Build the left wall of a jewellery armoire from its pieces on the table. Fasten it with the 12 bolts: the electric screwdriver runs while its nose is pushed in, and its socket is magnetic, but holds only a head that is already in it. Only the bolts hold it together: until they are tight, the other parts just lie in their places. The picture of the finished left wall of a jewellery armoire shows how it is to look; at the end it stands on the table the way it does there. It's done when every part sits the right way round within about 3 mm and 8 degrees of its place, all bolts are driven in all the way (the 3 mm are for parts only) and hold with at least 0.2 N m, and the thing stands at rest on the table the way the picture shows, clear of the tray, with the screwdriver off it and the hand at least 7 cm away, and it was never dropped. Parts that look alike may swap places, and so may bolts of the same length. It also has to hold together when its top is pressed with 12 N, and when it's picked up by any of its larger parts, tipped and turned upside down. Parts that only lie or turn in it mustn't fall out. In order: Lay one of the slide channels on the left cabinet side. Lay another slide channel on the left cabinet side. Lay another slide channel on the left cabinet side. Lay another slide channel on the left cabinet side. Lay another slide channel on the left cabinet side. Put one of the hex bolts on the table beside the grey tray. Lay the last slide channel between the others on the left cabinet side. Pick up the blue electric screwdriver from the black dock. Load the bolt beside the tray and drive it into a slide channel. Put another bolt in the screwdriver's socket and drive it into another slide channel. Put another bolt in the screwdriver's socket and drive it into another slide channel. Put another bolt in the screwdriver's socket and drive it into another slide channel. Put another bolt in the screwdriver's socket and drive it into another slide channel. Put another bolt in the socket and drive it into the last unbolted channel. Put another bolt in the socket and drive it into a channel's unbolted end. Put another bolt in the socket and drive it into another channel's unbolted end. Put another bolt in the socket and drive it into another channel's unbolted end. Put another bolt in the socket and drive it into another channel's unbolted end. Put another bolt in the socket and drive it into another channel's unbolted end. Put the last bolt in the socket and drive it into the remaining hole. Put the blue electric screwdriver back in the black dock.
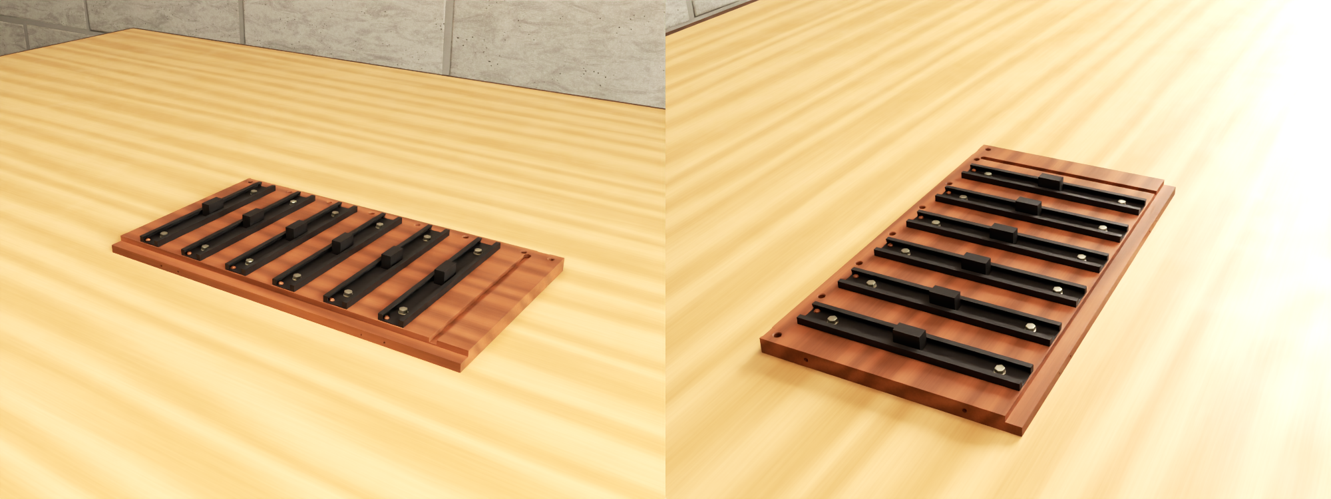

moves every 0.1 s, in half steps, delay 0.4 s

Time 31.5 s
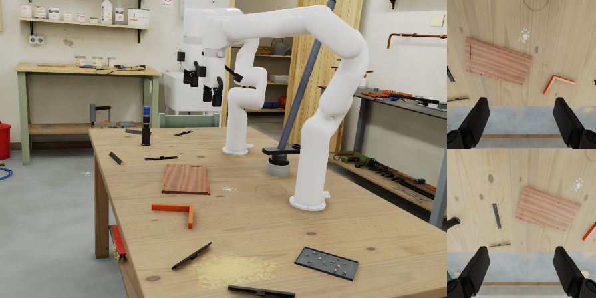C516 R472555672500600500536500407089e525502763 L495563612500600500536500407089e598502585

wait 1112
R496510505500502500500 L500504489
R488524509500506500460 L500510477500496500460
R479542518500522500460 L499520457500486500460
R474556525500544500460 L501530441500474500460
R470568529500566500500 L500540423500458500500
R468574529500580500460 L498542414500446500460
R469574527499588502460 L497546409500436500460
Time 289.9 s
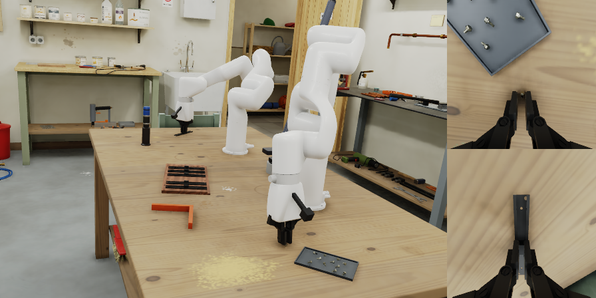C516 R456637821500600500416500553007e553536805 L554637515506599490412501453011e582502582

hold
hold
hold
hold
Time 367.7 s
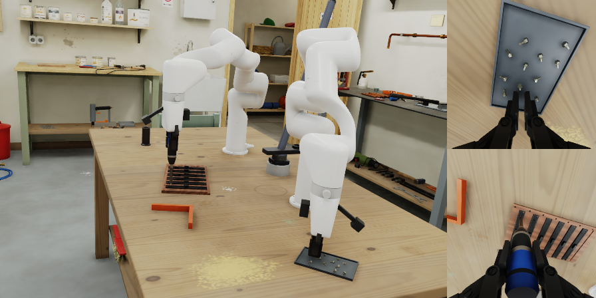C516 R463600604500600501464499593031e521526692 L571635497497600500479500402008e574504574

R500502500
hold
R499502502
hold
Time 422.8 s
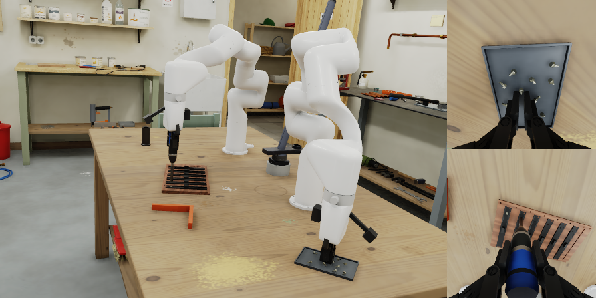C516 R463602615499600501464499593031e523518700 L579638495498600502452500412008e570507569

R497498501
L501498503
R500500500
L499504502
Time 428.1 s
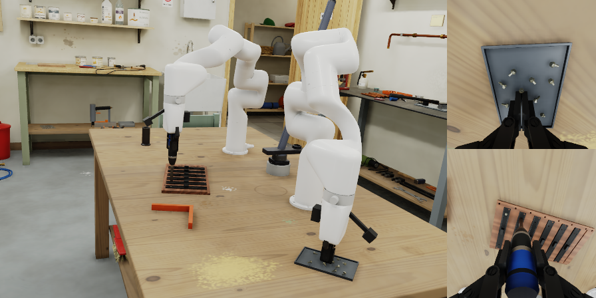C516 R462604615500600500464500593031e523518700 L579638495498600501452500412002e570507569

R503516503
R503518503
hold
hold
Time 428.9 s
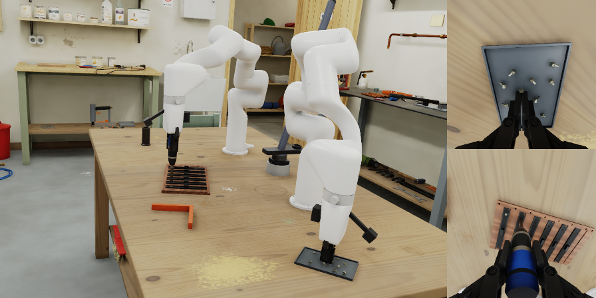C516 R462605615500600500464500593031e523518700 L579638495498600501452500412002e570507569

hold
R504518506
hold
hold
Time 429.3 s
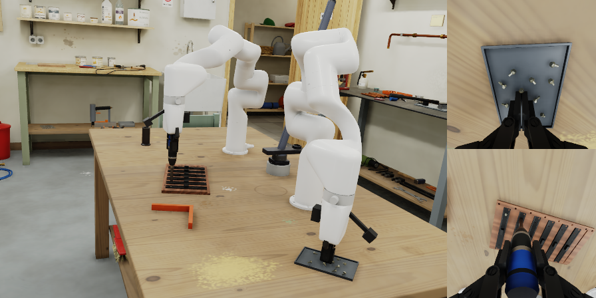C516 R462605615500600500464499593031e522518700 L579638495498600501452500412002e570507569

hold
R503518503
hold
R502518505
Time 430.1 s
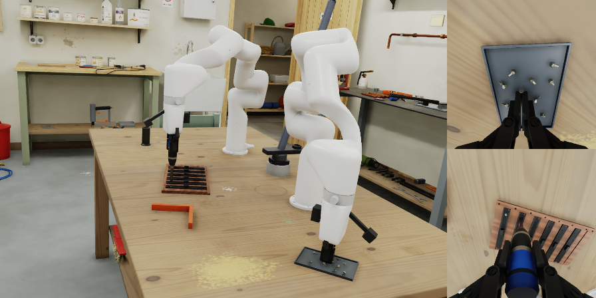C516 R463605615499600500463499593031e523518700 L579638495498600501452500412002e570507569

hold
hold
hold
hold
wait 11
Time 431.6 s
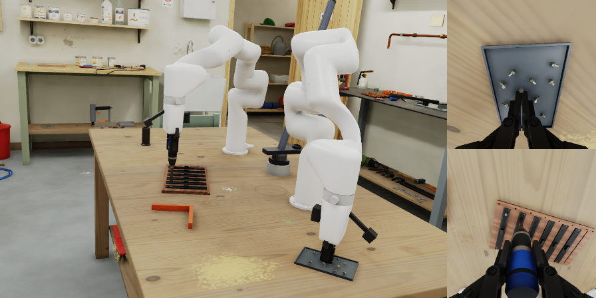C516 R462605615500600500464500593031e523518700 L579638495498600501452500412002e570507569

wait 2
R503514503502498501500
R500506500502492501500
R499498497503490499500
R499494497
R499492497
R501486498e506500500
R501480498
hold
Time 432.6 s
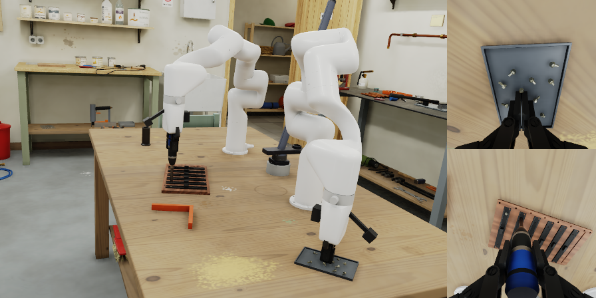C516 R462604615500600501460499592031e522518700 L579638495498600501452500412002e570507569

hold
hold
R500498500
hold
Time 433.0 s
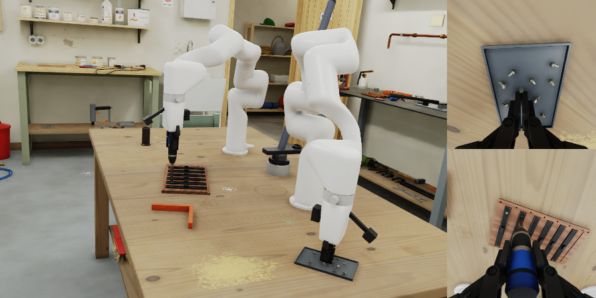C516 R462602614500600501459499591031e523518700 L579638495498600501452500412002e570507569

hold
hold
hold
hold
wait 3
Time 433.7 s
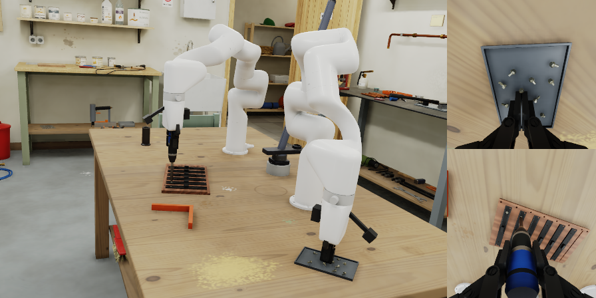C516 R462602615500600501459499591031e523518700 L579638495498600501452500412002e570507569

hold
hold
hold
hold
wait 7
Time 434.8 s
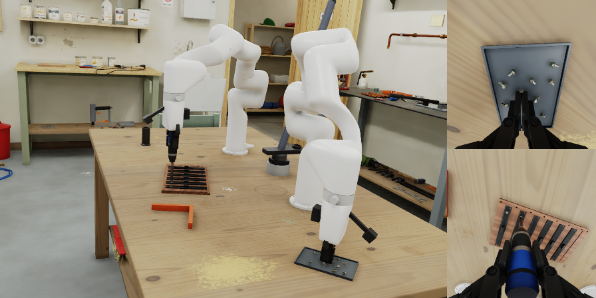C516 R462602614500600501459499591031e523518700 L579638495498600501452500412002e570507569

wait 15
R500496500 L501500503
R500490500 L501486503
R498484499 L497466503501506503500
R500480500 L486448508503524503500
R502482501 L475446527505544504500
R508478496498498499500 L457456548506564507500
R515476495498496499500 L442472566509578510500
R517474494496496499500 L433486571510586512500
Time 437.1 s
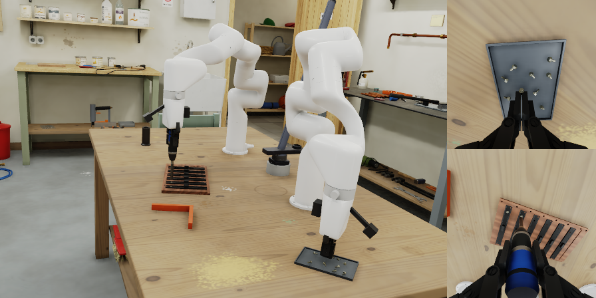C516 R462600614500600501459499591031e522518700 L578633496497600502448500414002e573505572

R520474492494494498500 L440490565508586514500
R524478494490490498500 L444494558507584515500
R531480492486484497500 L448498555508584518500
R536482490482480496500 L449498552507584522500
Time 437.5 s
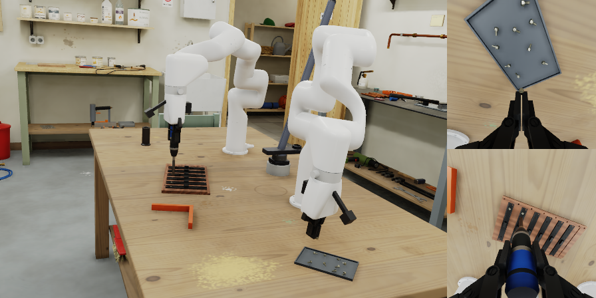C516 R464596614500600500458500591031e523517701 L570626505494600508418500442002e588502583

R538480488479478494500 L451498552506584524500
R538478488478476496500 L456496550506582525500e522504498
R536480488478476496500 L456494550505582527500
R539482487475476497500 L456494550502578530500
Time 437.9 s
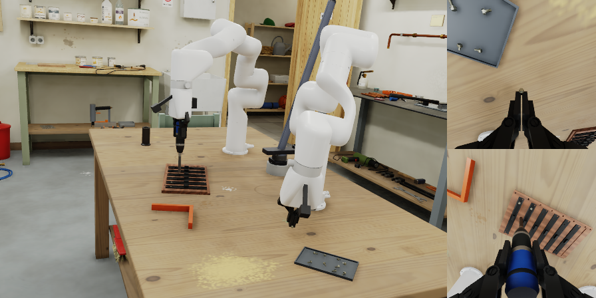C516 R470591612503600492450508586031e524513706 L557624519491598519401489510002e594502586

R538484488474474497500 L450496554501582532500
R539482487473474499500 L452496555502582535500
R536482488475478499500 L454494551502578535500
R538482488475478499500 L454494549500576536500
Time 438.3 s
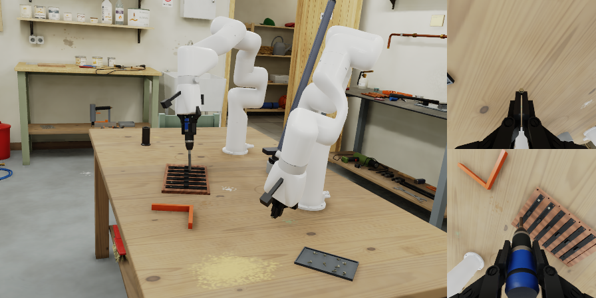C516 R477588610507597479438521575031e524508715 L548624529488595528423474558002e598502586

R536484488476480502500 L452496550498578540500e517508476
R533488486480482503500 L454494551499576542500
R531490486482484502500 L450492556499574544500
R526498486485488501500 L445490563496574545500
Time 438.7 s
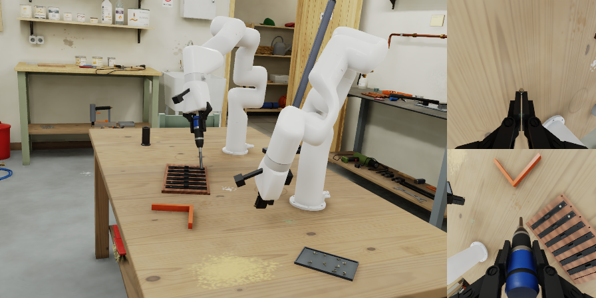C516 R486584607514591461425536555031e523505722 L537623542485591538486460590002e601503584

R518504485489492500500 L442492564496572545500
R515510488493494502500 L440494565496568545500
R513510488494496500500 L439496567496564545500e502518448
R510508489496498500500 L446496561497550537500
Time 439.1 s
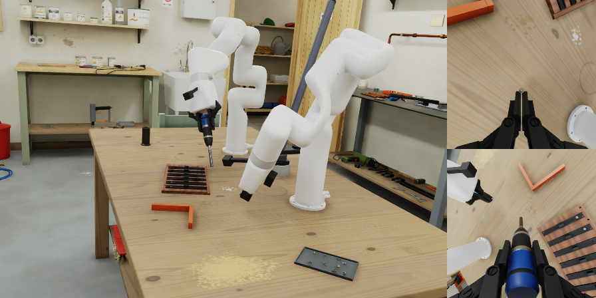C516 R493582604519584450418541539031e523504727 L526621553481586547548466581002e604505578

R505508493 L457496548497534526500
R502506494 L469496531499518515500
R501506496 L482496521500506506500
R501504498 L491496507
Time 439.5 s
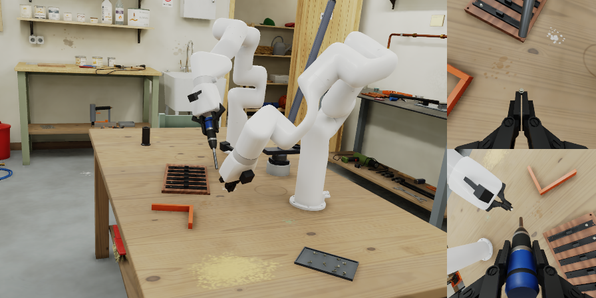C516 R497584601520582446416543533031e524504726 L513620568479581555588491547002e605508569

R500498500498500499500
R500498500
L500500500
hold
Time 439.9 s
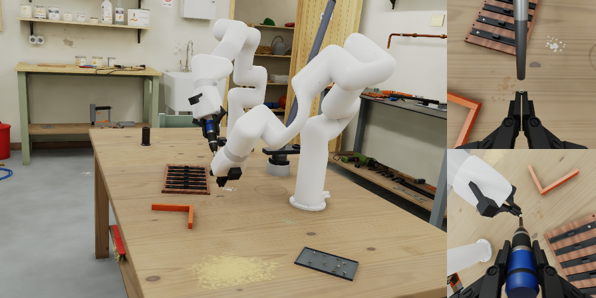C516 R497586600520582446416542533031e524505724 L508619574478580557593500536002e604509564

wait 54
R501502498
R503510492
R506516489
R505514491
R501508496
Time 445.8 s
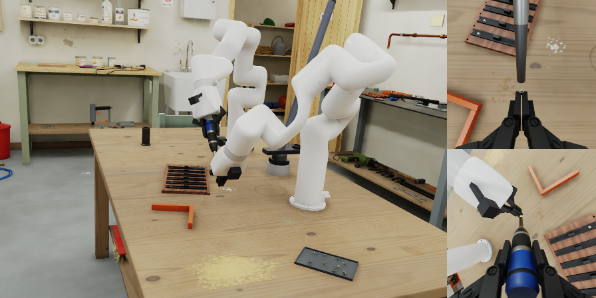C516 R497585600520582446416543533031e524505724 L508619574478579557593500537002e604509564

R499502497
R501502498
R501502498
R501502498
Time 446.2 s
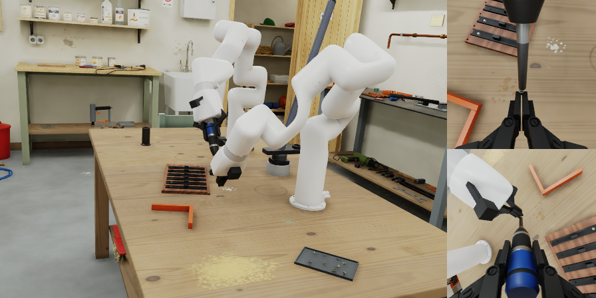C516 R498588598520582446416543533031e525505721 L508619574478579557593500537002e604509564

hold
R501500498
hold
R500500500
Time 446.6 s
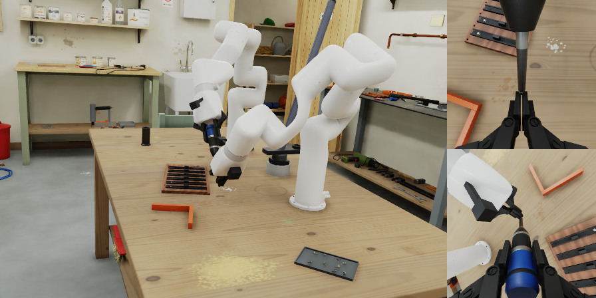C516 R498589597520582446416543533031e525506721 L508619574478579557593500537002e604509564

hold
hold
hold
hold
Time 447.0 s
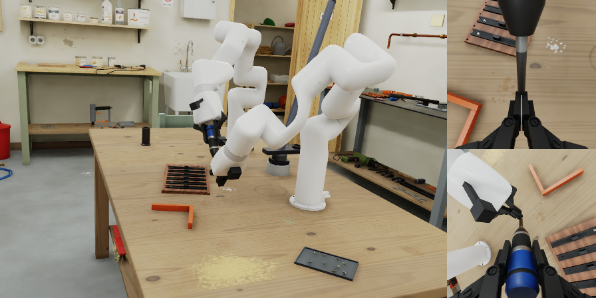C516 R498590597520582446416543533031e525506720 L508619574478579557593500536002e604509564

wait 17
R500498500501504498500
R500500500503514491500
R500500500507528481500
R500502500512546468500
R502502501517564459500
R502502501520574452500e512502496
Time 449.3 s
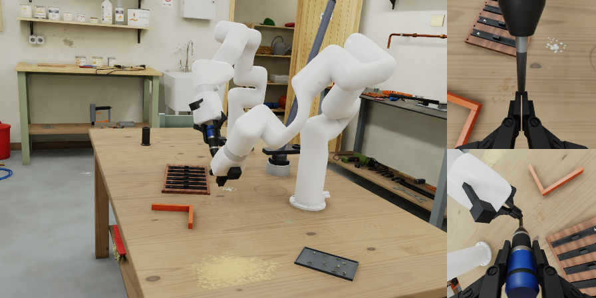C516 R498590597520582446417544535031e525506720 L508619574478579557593500537002e604509564

R502502501522582446500
R500500500522580446500
R502500501520574452500
R502500501518570456500
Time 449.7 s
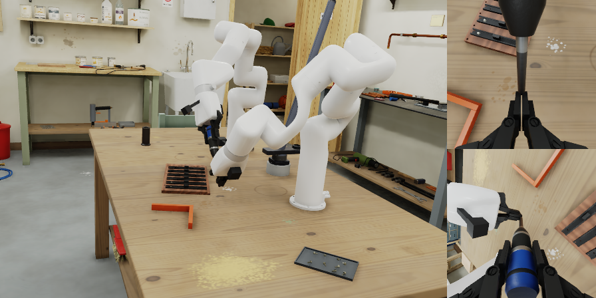C516 R498590597520582446450556566031e525506720 L508619574478580556593500537002e604509564

R502500501516558463500
R500500500506520485500
R500500500498492506500
R500500500497488508500
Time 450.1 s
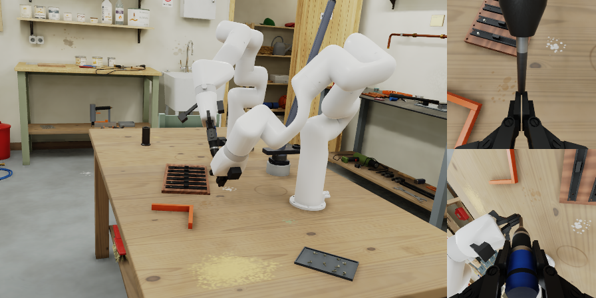C516 R498590597520582447516551585031e527506719 L508619574478580556593500536002e604509564

hold
hold
hold
hold
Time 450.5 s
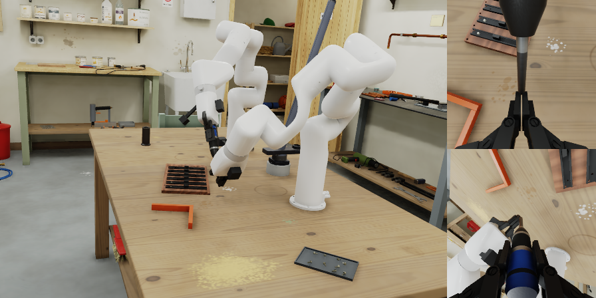C516 R498590598520582447531546583031e527506719 L508619574478580556593500537002e604509564

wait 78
L500500500500502500509
hold
hold
hold
R497492503 L502500494
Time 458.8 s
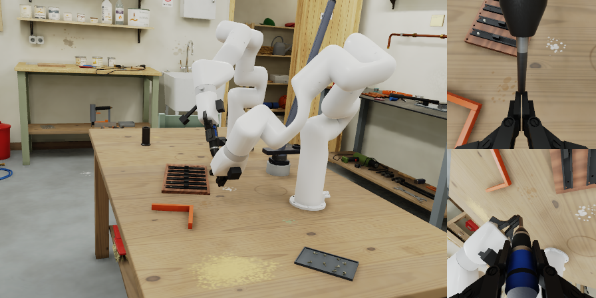C516 R498590597520582447530546583031e527506719 L508619574478580556593500537002e604509564

R493482512 L507498481
R482472525503496503500 L517496466501498498497
R460472539509488512500 L530498453501494492500
R440484548517478519500 L545502446499488485500
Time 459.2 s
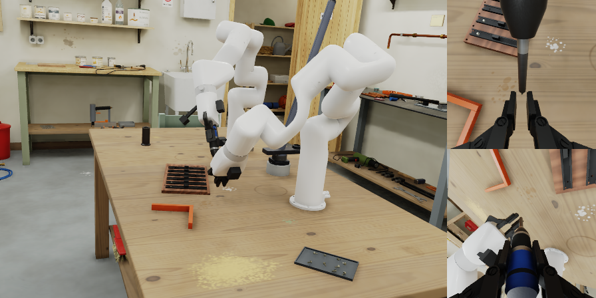C516 R498590597520583447530546584031e527506719 L508619574479580557593500536015e603509564

R422496556526470527500 L559506437498482476500
R413502562533462531500 L570510432497476467500
R409508562538458531500e499514461 L573510435495472462500
R410512561539456527500 L575508434494468459500
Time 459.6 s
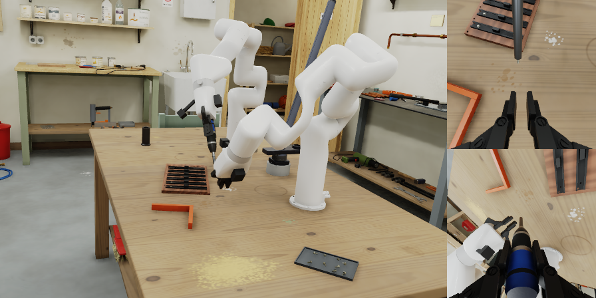C516 R494586602519585451525545586031e525505724 L511619568479580556593497538015e605509565

R410518561539456523500 L577506435493464455500
R421530552532464516500 L575506436491462454500
R452548531522476510500 L574508438488460453500
R485556512512486507500 L572508437485460454500
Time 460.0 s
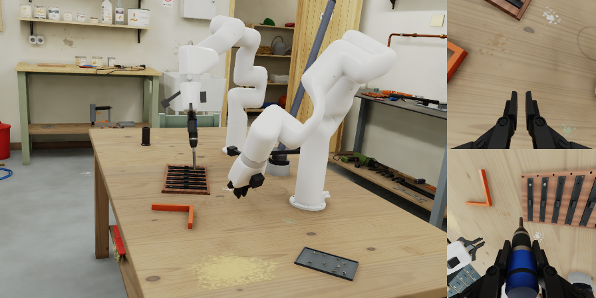C516 R477587615510596475494526596031e524506721 L525621554488585551582480553012e603506572

R497548503 L575506436483460453500
R497528501502498501500 L577506435480458454500
L575508434478456456500
L573510435477458458500e395508513
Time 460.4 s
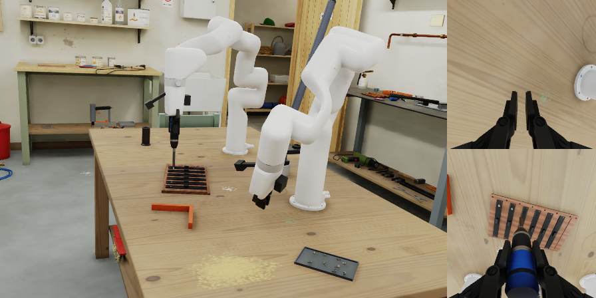C516 R462593625501600498467502594031e522510712 L541622540502590544554462575012e595503578

L572510433474460461500
L572508433474462465500
L574508431474464467500e403534490
L572508437477470470500
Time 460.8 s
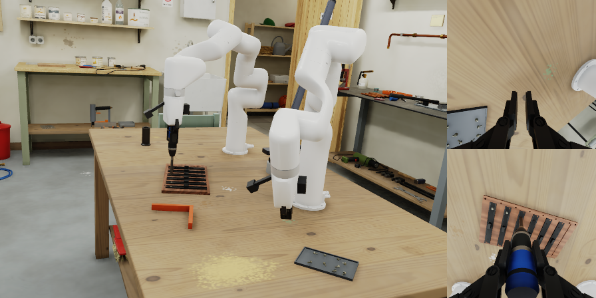C516 R461600626500600501464499593031e522512709 L555623528518592536520461590012e580502582

R500500500 L572510437477474475500
L564516441480478480500
L548528456484486486500
L529534472490492492500
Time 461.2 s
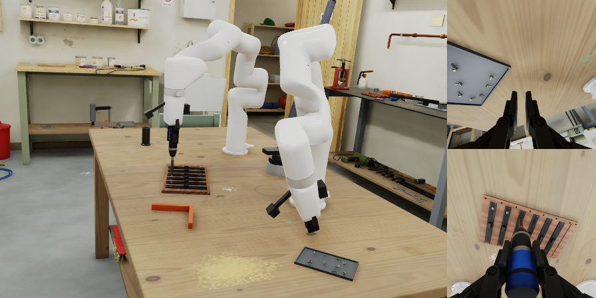C516 R461600626500600501464499593031e523512709 L573625512535590527479480596012e558507581

L514530486
L501522496
L500512500
hold
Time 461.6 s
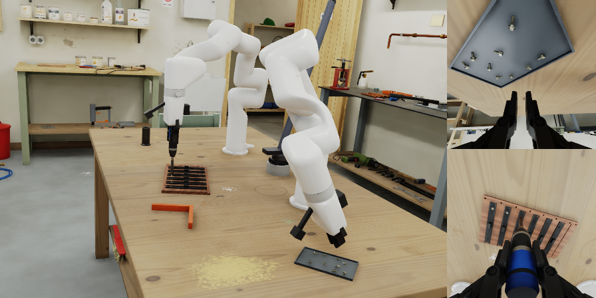C516 R461600626500600501464499593031e523512709 L586629500545587521461498592012e546515574

hold
hold
hold
hold
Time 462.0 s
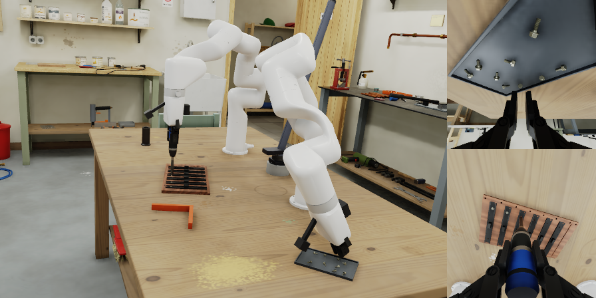C516 R461600626500600501464499593031e522512709 L588634498546586521460500592012e544518570

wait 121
R500502500 L500504500500498500503
R500508500 L500512500500494500503
R502512501 L500514500500494500503
L502510501500498500495
R500500500
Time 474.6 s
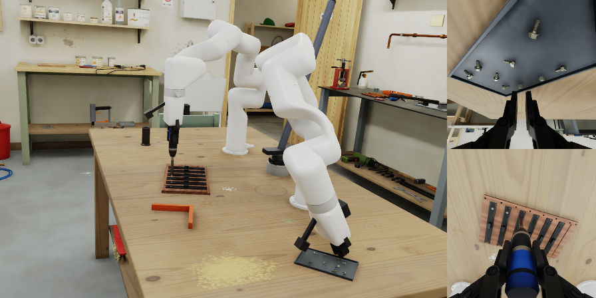C516 R461600626500600501464499593031e522512709 L588634498546587520460500592012e544518570

L502504501
R500500500 L501504498
R501500498
hold
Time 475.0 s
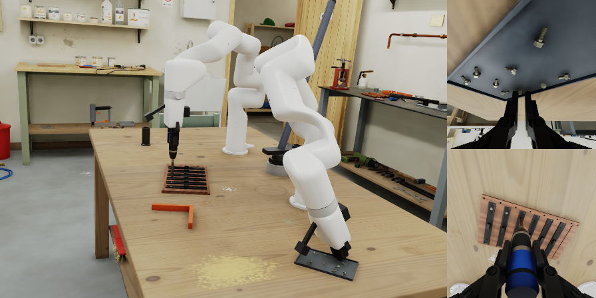C516 R462602626500600501464499593031e523512708 L588636498545587521457500590011e543520568

R500500500 L500502500
hold
R497502501
hold
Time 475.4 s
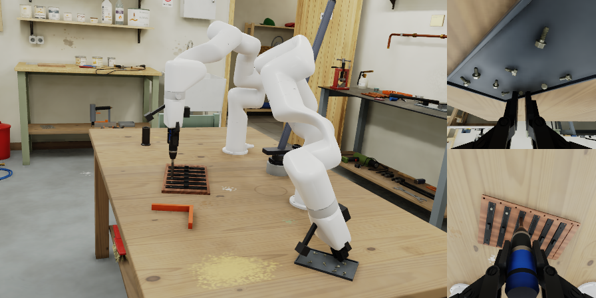C516 R462602626500600501464499593031e523512708 L588637498545587522457500590011e543520568

R500502500
hold
hold
hold
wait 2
